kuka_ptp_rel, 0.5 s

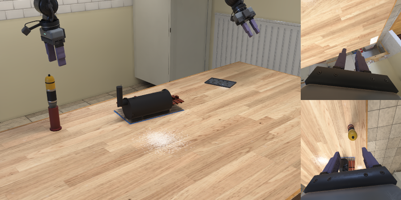R joints 52 99 -94 93 -49 9 -7, 215 -634 287, -2 10 -100, -100 -3 2, 67. L joints 56 74 -110 123 4 -51 62, 411 329 291, 64 6 -77, 35 86 36, 30. Torso joints 665. Base. Camera 1437 -1178 647, -72 59 -38, 64 77 -1

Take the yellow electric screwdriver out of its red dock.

R: PTP_REL {A1 -3.03, A2 -4.37, A3 -4.87, A4 -9.79, A5 7.73, A6 6.42, A7 -2.16}
